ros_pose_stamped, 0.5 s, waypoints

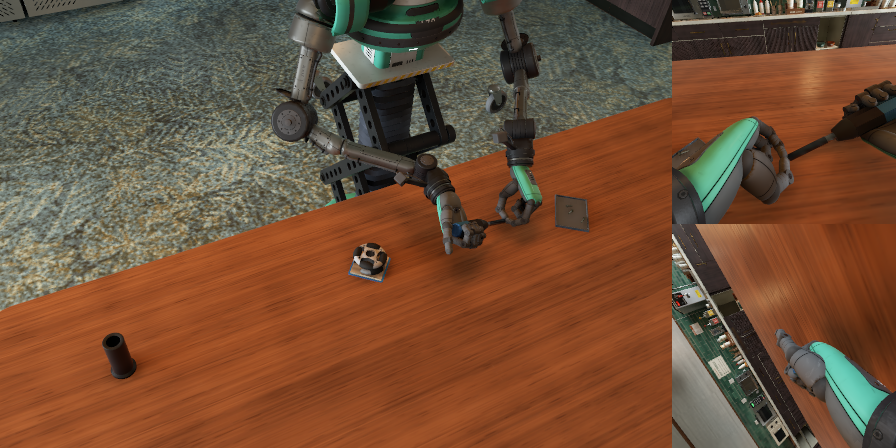R 572 -116 893, 87 26 42, 49 -33 -81, 0, tips 65 95 80, 22 47 79, 5 46 78, -11 43 76, -30 53 79. L 499 24 792, 11 -53 -84, -98 -20 0, 0, tips 18 -39 106, 19 -52 108, 7 -45 63, -10 -43 56, -22 -42 51. Base. Camera 1253 -804 1810, -63 32 -70, 44 90 2
right_pose: {position: {x: 0.5716, y: -0.1162, z: 0.8927}, orientation: {x: -0.495, y: 0.213, z: -0.647, w: 0.540}}
right_gripper: {position: 0.0000}
right_thumb: {thumb_x: 0.0648, thumb_y: 0.0953, thumb_z: 0.0797}
right_index: {index_x: 0.0220, index_y: 0.0473, index_z: 0.0786}
right_middle: {middle_x: 0.0051, middle_y: 0.0460, middle_z: 0.0777}
right_ring: {ring_x: -0.0115, ring_y: 0.0433, ring_z: 0.0758}
right_little: {little_x: -0.0300, little_y: 0.0525, little_z: 0.0789}
left_pose: {position: {x: 0.4989, y: 0.0237, z: 0.7922}, orientation: {x: 0.742, y: -0.607, z: 0.219, w: 0.181}}
left_gripper: {position: 0.0000}
left_thumb: {thumb_x: 0.0180, thumb_y: -0.0390, thumb_z: 0.1061}
left_index: {index_x: 0.0193, index_y: -0.0520, index_z: 0.1081}
left_middle: {middle_x: 0.0066, middle_y: -0.0449, middle_z: 0.0626}
left_ring: {ring_x: -0.0101, ring_y: -0.0428, ring_z: 0.0558}
left_little: {little_x: -0.0221, little_y: -0.0417, little_z: 0.0513}
base: {forward: 0.0000, left: 0.0000, turn_left: 0.000}

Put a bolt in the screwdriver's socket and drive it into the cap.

right_pose: {position: {x: 0.5715, y: -0.1157, z: 0.8931}, orientation: {x: -0.496, y: 0.214, z: -0.645, w: 0.540}}
right_thumb: {thumb_x: 0.0640, thumb_y: 0.0957, thumb_z: 0.0796}
right_index: {index_x: 0.0220, index_y: 0.0476, index_z: 0.0763}
right_middle: {middle_x: 0.0050, middle_y: 0.0471, middle_z: 0.0747}
right_ring: {ring_x: -0.0117, ring_y: 0.0442, ring_z: 0.0731}
right_little: {little_x: -0.0298, little_y: 0.0529, little_z: 0.0795}
left_pose: {position: {x: 0.4985, y: 0.0230, z: 0.7918}, orientation: {x: 0.742, y: -0.607, z: 0.220, w: 0.181}}
left_gripper: {position: 0.0039}
left_thumb: {thumb_x: 0.0179, thumb_y: -0.0327, thumb_z: 0.1062}
left_index: {index_x: 0.0180, index_y: -0.0596, index_z: 0.1080}
left_middle: {middle_x: 0.0066, middle_y: -0.0439, middle_z: 0.0672}
left_ring: {ring_x: -0.0101, ring_y: -0.0412, ring_z: 0.0599}
left_little: {little_x: -0.0216, little_y: -0.0406, little_z: 0.0553}
